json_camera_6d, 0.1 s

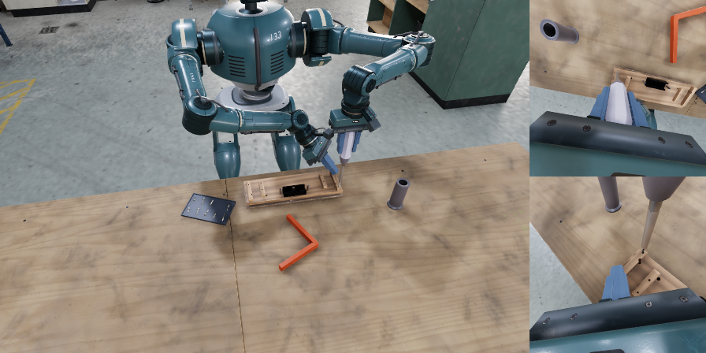R 226 -21 1104, 63 72 30, -43 64 -64, 0. L 233 -82 960, 2 72 70, -99 12 -10, 29. Base. Camera 819, -2 -71 -70
{"right": {"position": [0.226, -0.021, 1.104], "rotation": [0.650, -0.269, -0.711, -0.432, 0.639, -0.636], "gripper": 0.000}, "left": {"position": [0.233, -0.082, 0.960], "rotation": [0.154, 0.686, -0.711, -0.988, 0.122, -0.097], "gripper": 0.029}, "base": [0.000, 0.000, 0.000]}

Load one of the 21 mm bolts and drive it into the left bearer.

{"right": {"position": [0.226, -0.018, 1.106], "rotation": [0.655, -0.263, -0.708, -0.431, 0.640, -0.636], "gripper": 0.000}, "left": {"position": [0.233, -0.078, 0.964], "rotation": [0.154, 0.686, -0.711, -0.988, 0.123, -0.096], "gripper": 0.000}, "base": [0.000, 0.000, 0.000]}
